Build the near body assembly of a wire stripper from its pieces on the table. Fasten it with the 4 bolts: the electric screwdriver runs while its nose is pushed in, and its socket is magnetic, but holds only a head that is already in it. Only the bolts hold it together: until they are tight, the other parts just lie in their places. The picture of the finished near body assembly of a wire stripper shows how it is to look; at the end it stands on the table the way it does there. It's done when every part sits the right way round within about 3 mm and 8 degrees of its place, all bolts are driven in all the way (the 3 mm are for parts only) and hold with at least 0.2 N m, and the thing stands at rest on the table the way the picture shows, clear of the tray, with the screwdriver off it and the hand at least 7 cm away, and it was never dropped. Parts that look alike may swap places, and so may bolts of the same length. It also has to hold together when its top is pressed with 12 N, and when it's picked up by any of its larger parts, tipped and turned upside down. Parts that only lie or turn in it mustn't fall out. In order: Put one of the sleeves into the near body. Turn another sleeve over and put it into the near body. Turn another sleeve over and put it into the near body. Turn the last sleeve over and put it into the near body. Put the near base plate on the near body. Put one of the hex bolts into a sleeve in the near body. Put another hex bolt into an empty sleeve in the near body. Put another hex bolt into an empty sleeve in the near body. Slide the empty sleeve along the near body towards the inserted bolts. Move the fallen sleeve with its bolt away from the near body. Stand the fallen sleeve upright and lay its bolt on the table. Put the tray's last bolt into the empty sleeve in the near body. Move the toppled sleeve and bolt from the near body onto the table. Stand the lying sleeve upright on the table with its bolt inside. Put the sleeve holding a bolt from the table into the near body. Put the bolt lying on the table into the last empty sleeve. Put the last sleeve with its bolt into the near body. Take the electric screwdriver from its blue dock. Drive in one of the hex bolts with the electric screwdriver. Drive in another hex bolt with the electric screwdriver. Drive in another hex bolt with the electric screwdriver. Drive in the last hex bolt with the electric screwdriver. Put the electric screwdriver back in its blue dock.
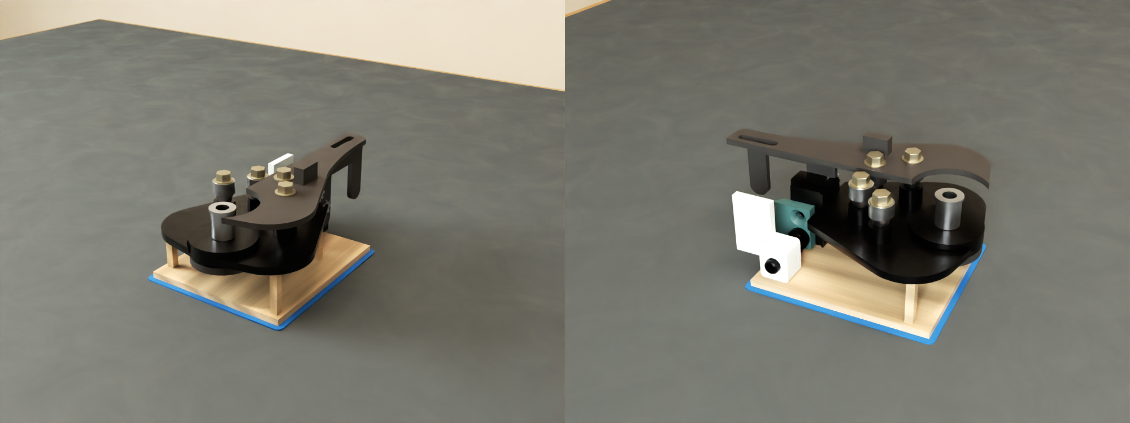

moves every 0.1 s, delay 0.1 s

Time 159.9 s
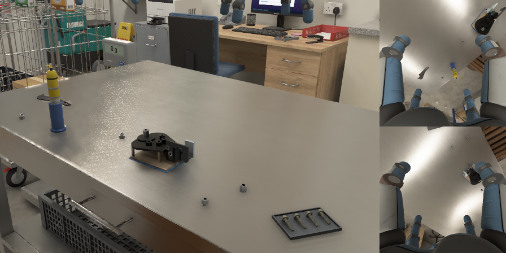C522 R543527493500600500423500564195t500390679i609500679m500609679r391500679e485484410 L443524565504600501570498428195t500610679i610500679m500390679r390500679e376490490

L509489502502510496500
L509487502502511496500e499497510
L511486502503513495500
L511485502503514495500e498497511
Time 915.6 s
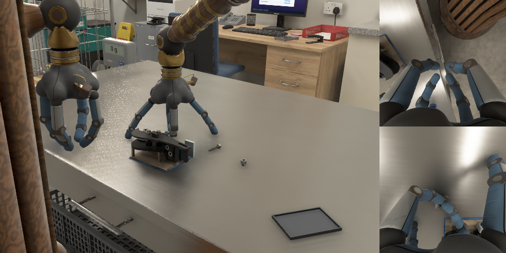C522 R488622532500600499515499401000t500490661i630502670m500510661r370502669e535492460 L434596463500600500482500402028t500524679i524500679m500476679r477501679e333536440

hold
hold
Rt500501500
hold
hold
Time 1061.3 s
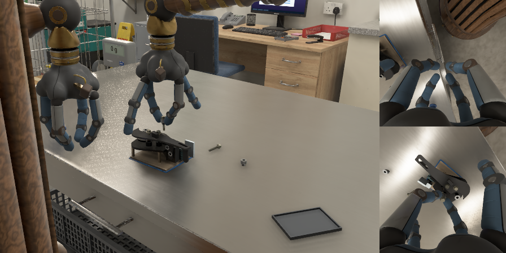C522 R484594496500600500428500569011t500485679i615500677m500515679r373500673e562497433 L434596463500600500482500402028t500524679i524500679m500476679r477501679e333536440

hold
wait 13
R500502499501500501500
R500506499501500502500
R500508499501500502500
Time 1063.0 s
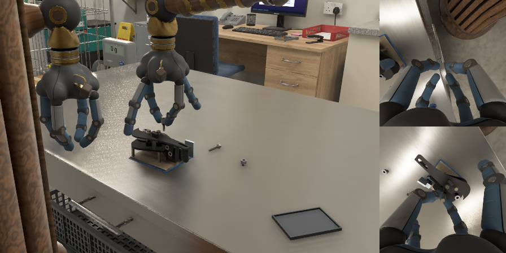C522 R484596496499600501428499569011t500485679i615500677m500515679r373500673e563498431 L434596463500600500482500402028t500524679i524500679m500476679r477501679e333536440

R500507499
R500506500
R500506500
R499504499
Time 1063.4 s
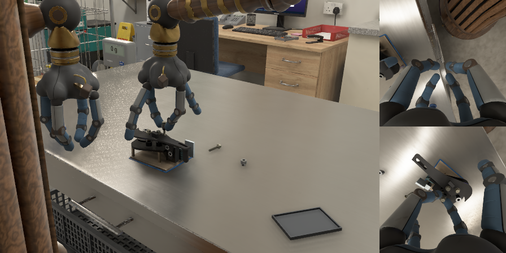C522 R484599496498600501428498569011t500485679i615500677m500515679r373500673e562499430 L434596463500600500482500402028t500524679i524500679m500476679r477501679e333536440

R499501499
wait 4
R499500498
hold
hold
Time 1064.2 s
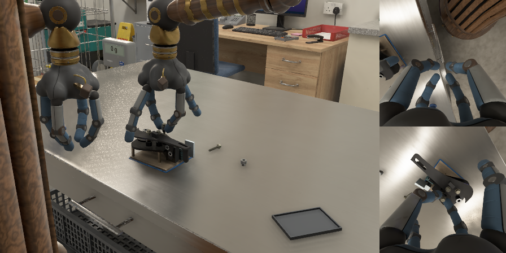C522 R484600496498600501428498569011t500485679i615500677m500515679r373500673e562500430 L434596463500600500482500402028t500524679i524500679m500476679r477501679e333536440

hold
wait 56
R500500499
R500501499
R499503499
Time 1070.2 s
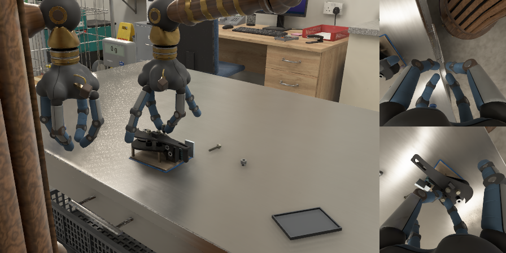C522 R484600496498600501428498569011t500485679i615500677m500515679r373500673e562500430 L434596463500600500482500402028t500524679i524500679m500476679r477501679e333536440

R499503500
R499503500
R499502499
R499501498
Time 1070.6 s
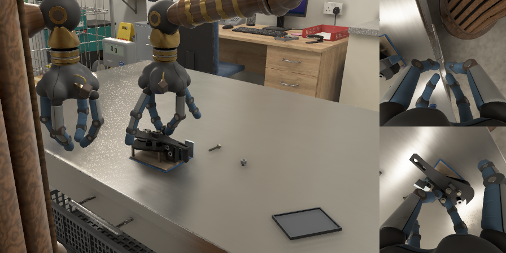C522 R484602496498600501428498569011t500485679i615500677m500515679r373500673e561501430 L434596463500600500482500402028t500524679i524500679m500476679r477501679e333536440

hold
hold
hold
hold
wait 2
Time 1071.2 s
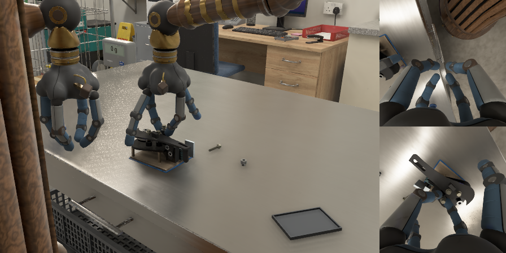C522 R484602496498600501428498569011t500485679i615500677m500515679r373500673e561501430 L434596463500600500482500402028t500524679i524500679m500476679r477501679e333536440

hold
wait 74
R500497499
R499496499
hold
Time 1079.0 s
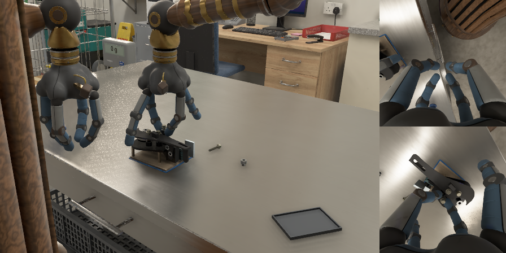C522 R485602496498600501428498569011t500485679i615500677m500515679r373500673e562500430 L434596463500600500482500402028t500524679i524500679m500476679r477501679e333536440

R499497499
R499496499
hold
R499498500
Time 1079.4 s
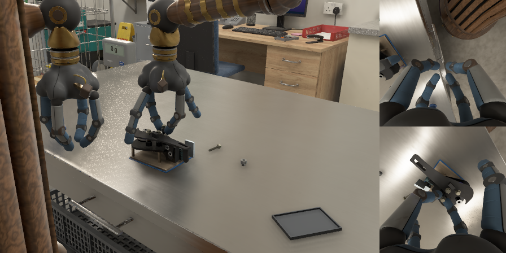C522 R484600496498600501428498569011t500485679i615500677m500515679r373500673e562500430 L434596463500600500482500402028t500524679i524500679m500476679r477501679e333536440

hold
R499499499
hold
hold
R500499499
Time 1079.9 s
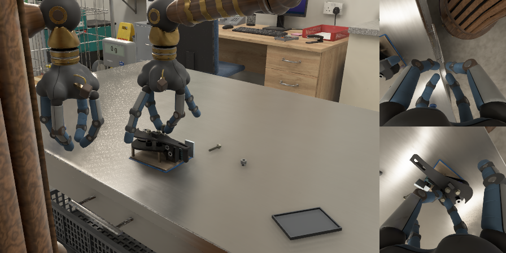C522 R484600496498600501428498569011t500485679i615500677m500515679r373500673e562500430 L434596463500600500482500402028t500524679i524500679m500476679r477501679e333536440

R500499498
R500499498
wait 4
R499499500
hold
